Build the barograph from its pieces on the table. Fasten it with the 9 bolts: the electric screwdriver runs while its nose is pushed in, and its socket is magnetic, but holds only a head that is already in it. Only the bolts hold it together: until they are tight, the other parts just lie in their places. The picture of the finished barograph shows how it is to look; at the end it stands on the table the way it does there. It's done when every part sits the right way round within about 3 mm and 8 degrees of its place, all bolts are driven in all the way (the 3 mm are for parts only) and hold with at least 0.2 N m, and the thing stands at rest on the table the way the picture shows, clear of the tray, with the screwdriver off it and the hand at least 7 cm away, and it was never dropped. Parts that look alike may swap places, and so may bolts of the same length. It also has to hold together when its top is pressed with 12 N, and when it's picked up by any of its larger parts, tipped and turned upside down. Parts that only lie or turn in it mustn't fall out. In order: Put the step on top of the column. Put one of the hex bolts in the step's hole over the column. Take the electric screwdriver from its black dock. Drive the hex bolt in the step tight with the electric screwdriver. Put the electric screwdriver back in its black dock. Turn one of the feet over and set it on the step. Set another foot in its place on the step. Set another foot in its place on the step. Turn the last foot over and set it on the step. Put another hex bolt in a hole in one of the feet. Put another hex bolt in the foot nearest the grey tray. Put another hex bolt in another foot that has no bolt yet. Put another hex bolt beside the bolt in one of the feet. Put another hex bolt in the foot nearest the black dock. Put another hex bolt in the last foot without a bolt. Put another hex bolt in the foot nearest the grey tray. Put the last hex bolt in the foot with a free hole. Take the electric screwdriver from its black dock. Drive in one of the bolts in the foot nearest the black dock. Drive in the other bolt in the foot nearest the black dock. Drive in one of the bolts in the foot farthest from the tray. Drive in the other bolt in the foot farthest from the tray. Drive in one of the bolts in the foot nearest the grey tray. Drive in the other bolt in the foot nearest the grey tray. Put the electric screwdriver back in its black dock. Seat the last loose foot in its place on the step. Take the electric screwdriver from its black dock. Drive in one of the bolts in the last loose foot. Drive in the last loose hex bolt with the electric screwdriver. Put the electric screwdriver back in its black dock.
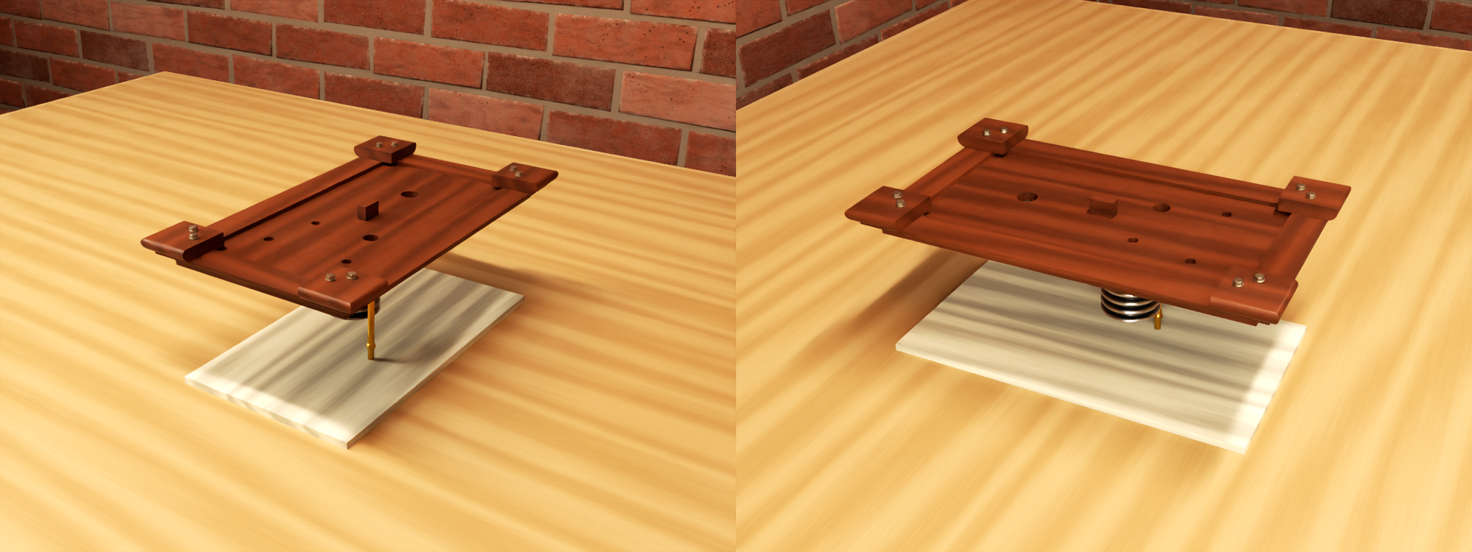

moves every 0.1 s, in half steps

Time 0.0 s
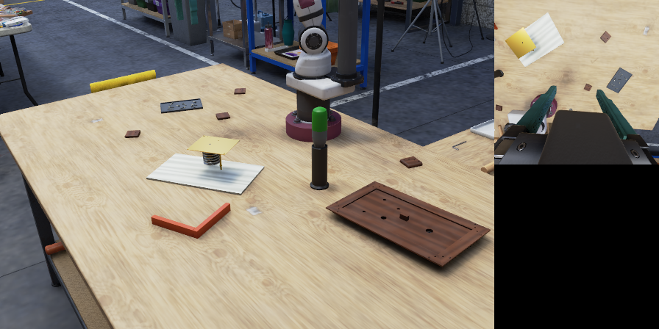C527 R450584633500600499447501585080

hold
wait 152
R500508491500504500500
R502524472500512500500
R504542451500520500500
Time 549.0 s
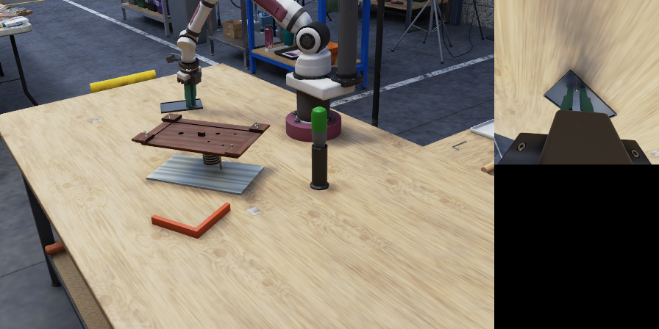C527 R437671696492597525435514425012

hold
R500502500500500500488
hold
hold
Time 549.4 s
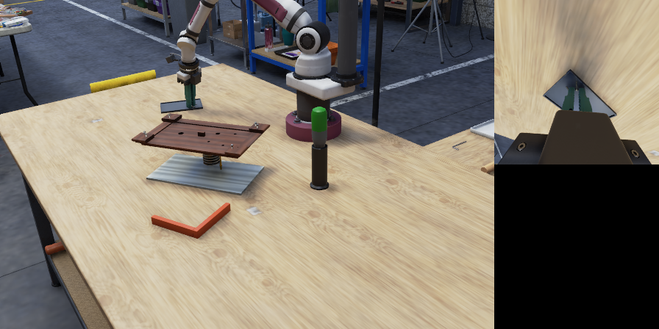C527 R437671696492597525435514425008

hold
hold
hold
hold
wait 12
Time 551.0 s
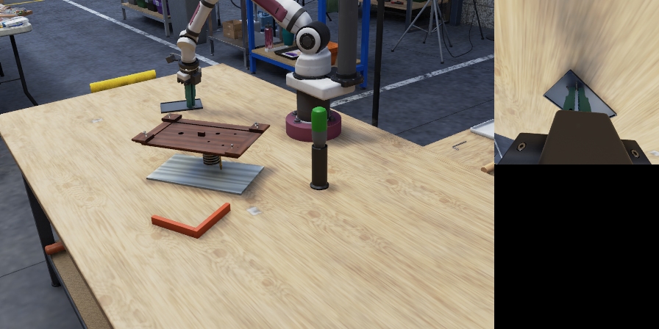C527 R437671696492597525435514425006

hold
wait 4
R500494500
R499488503
R496484504
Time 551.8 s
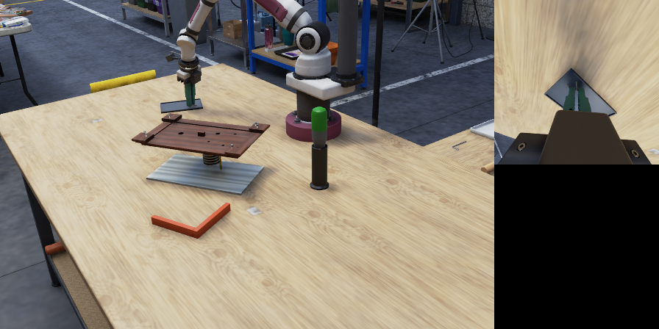C527 R437669697492597525435514425006

R491484509
R486492512
R482502514
R485506510
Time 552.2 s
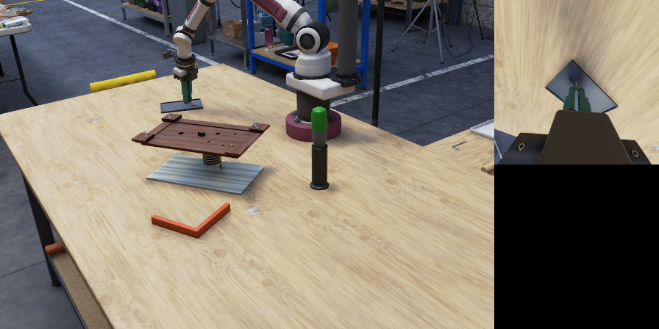C527 R434668699492597524435514425006

R492508506
R496508504
R499510503
R500510500
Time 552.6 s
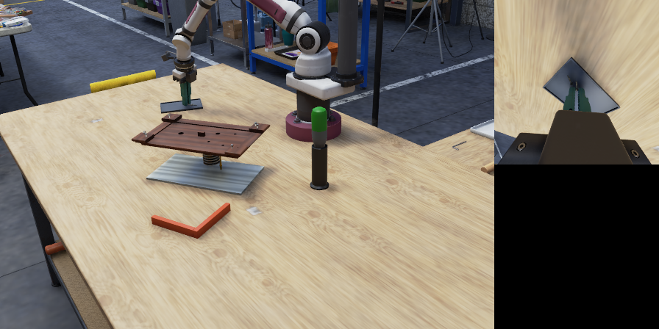C527 R433670700492597525435514425006

R499508498
hold
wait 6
R500500500500500500514
R500500500500500500505
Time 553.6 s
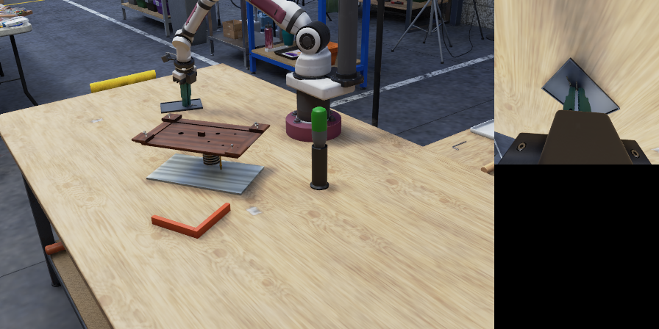C527 R433671700492597525435514425006

hold
hold
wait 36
R500494500
R500482500
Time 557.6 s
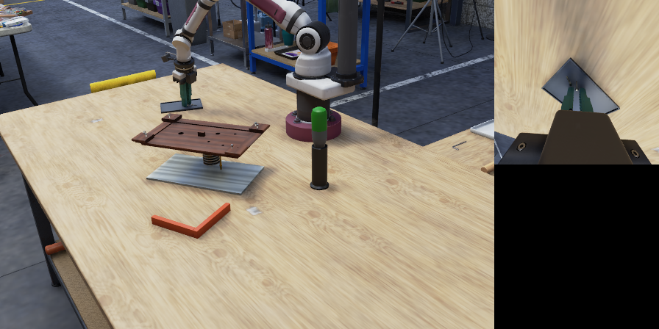C527 R433670700492597525435514425011

R502482499499510503500
R502492499496528506500
R500498500494548510500
R498500501490564512500
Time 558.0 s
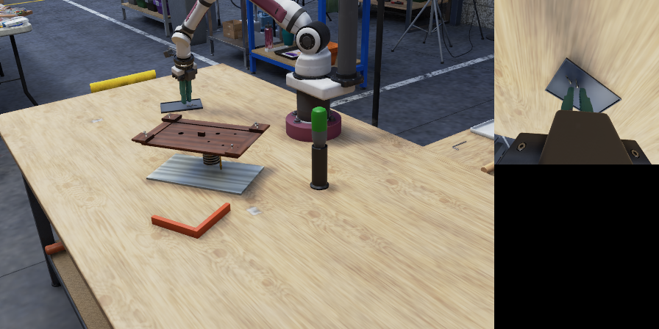C527 R433668699492597524421509439011

R498500501489572514500
R500500500489574514500
R501502497491574513500
R499502498493576513500
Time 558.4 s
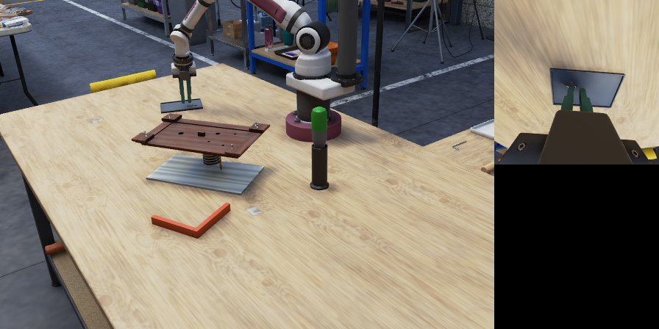C527 R433668700495598520401496490011

R500500500492576511500
R501500502492576511500
R500500500492578511500
R500500500492578511504
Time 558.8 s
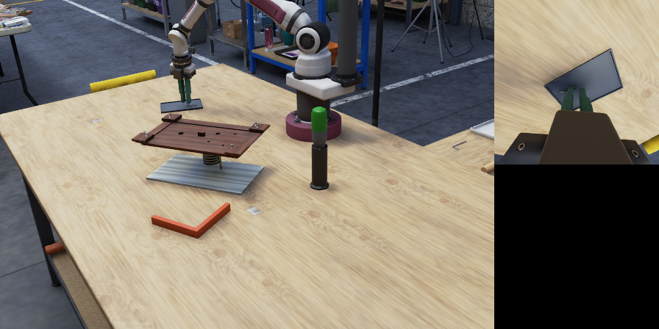C527 R433668700497599517413490547011

R500500500494576510500
R500502500494576510500
R498500501496578509500
R499500503495578507497
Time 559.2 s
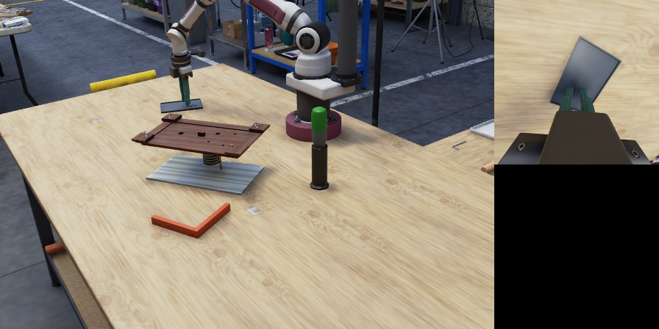C527 R433668700499599514448487585015

R500500500495576507500
R502500499496576506500
R502500499496578506500
R500502500496578506500
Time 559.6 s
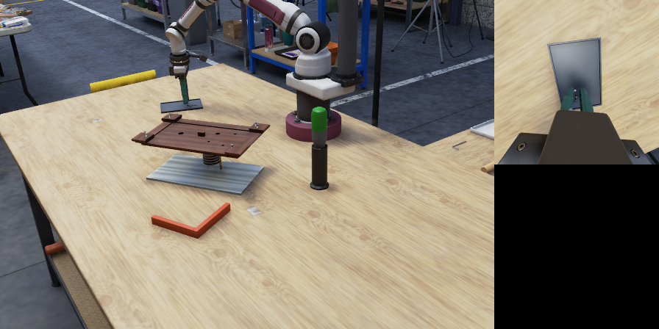C527 R433668700501599510512490599012

R498502501496578504500
R498500501497578504500
R500498500497578504500
R500498500497578504504
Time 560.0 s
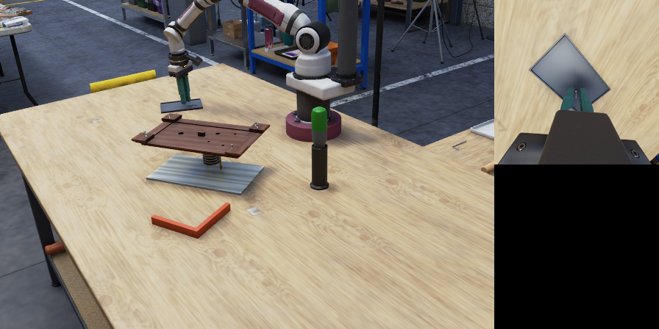C527 R433668700503600507566493575012

R499500498499576503500
R497502499501578502500
R499502498500578500497
R500500500500578500500
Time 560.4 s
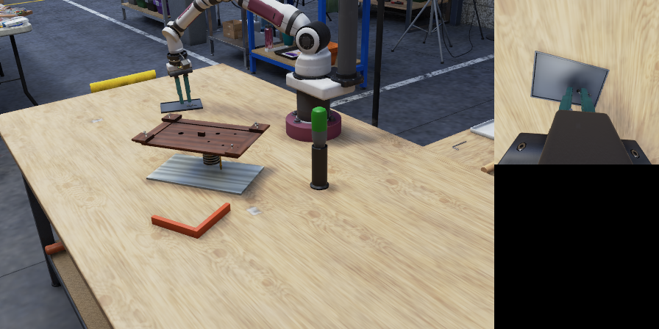C527 R433668699506600504596493526016

R502500499500578500500
R502500499500578500500
R500500500502578499500
R501500502502578499500
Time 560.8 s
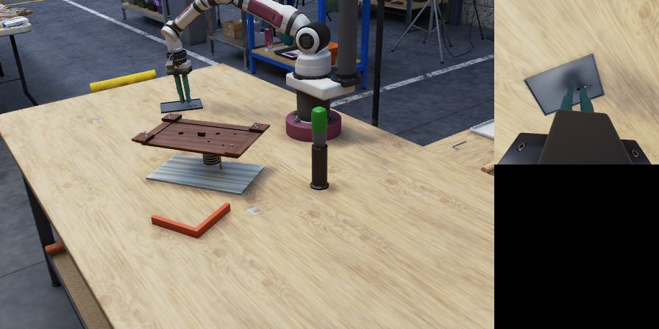C527 R433668699508600501596493474013

R501498502503576496500
R500498500503576496500
R500500500503578496500
R500500500504578496504
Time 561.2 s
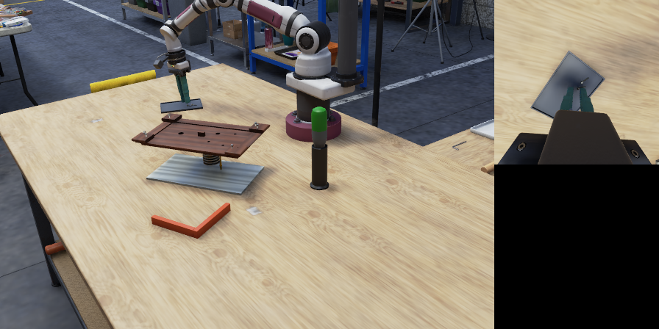C527 R433668699510599497560491420013

R499500498504578496500
R499500498504578494500
R498500501505576493497
R498500501507576492500
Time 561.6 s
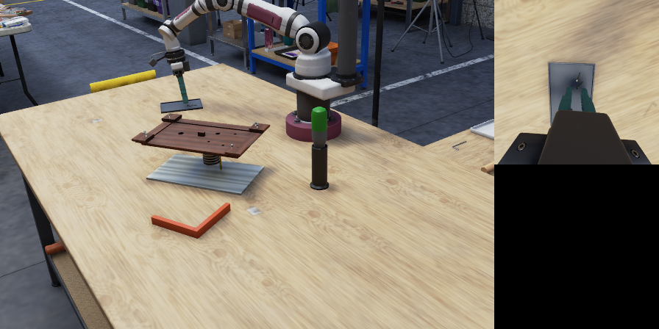C527 R433668699512599494505493400017

R498500501505574493500
R500500500505570493500
R500500500505558493500
R501500502504542496500
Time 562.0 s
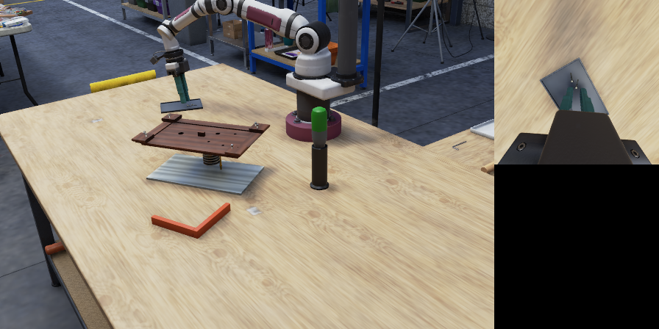C527 R432668699514599491455498411014

R500500500503524496500
R498500501502510499500
R500500500500502500500
hold
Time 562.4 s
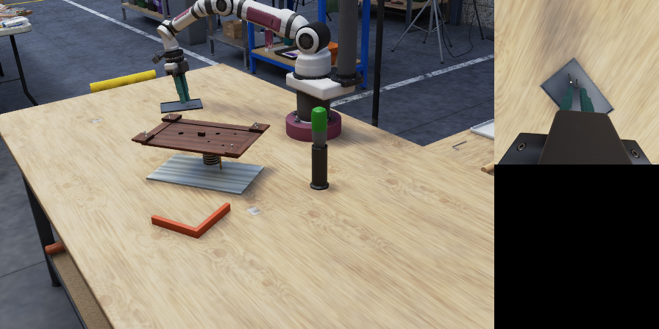C527 R432668699515598490445500417014

hold
hold
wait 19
R500506500500498500500
R503512501500496500500
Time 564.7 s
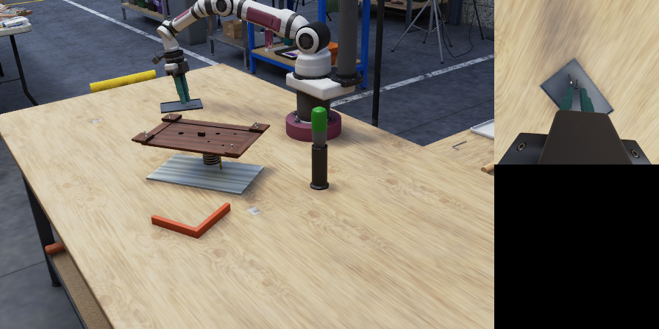C527 R433668699515598490445500416014

R503512501
R502512499
R499512498
R499512498
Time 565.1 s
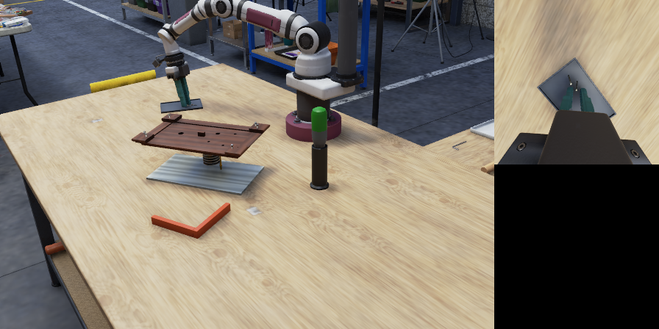C527 R433671699515598490446500416014

R502508499
R502506499500498500486
hold
R502506499500500500500
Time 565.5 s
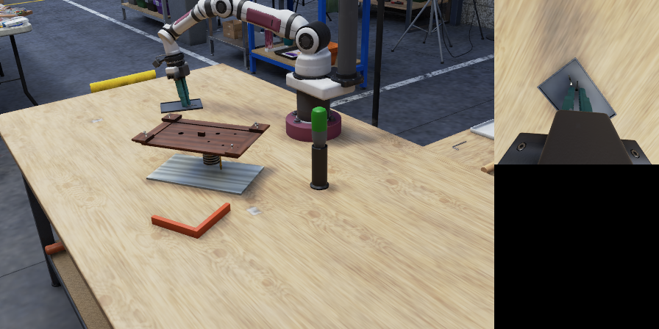C527 R433671699515598491447500415009

hold
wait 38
R502504499
R500490500
R500474496
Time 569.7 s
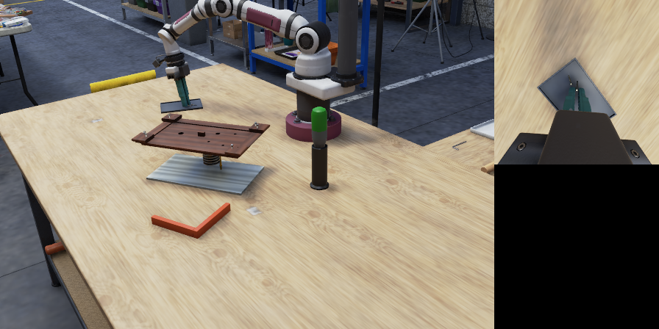C527 R433671699515598491447500415006

R498466483498494505500
R498466465496484513500
R502470438490472525500
R506472414488462533500
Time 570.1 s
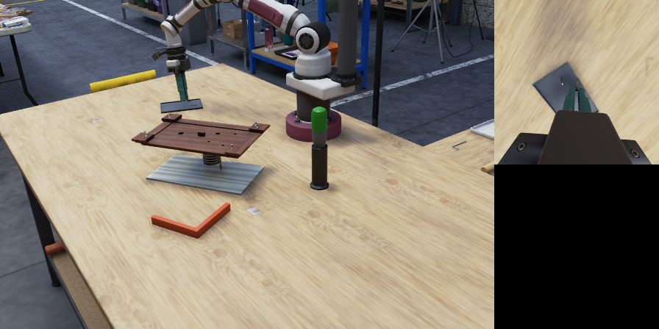C527 R433664691505599489458492410006

R504470402486456539500
R502466398485454541500
R504464397485454541500
R506464396483454542500
